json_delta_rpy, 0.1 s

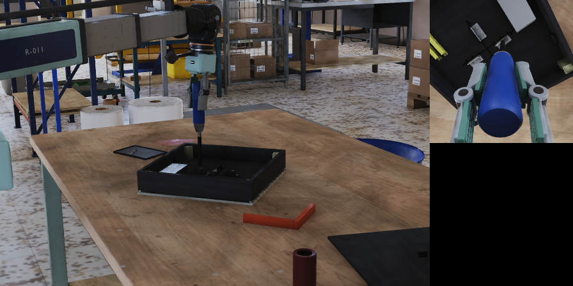R 694 355 214, -12 -4 -99, -25 97 -1, 31. Base. Camera 16 -1396 583, 37 90 -25, 92 -39 -2

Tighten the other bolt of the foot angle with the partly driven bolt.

{"arm": {"position": {"x": -3.0, "y": 0.1, "z": -1.3}, "grip": 0.22}}
